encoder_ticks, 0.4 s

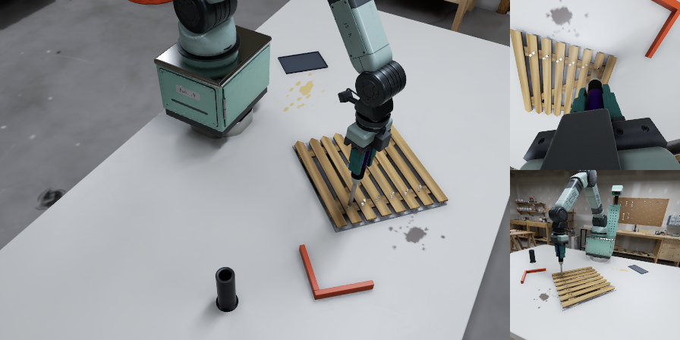R joints 8 42 -5 102 5 38 1, 480 -131 169, -2 0 -100, -30 -96 0, 29. Camera 681 -920 958, -36 59 -72, 85 52 0
2142,2522,1992,3204,2107,2483,2060,29

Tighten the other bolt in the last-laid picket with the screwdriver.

2142,2520,1992,3209,2107,2474,2061,0
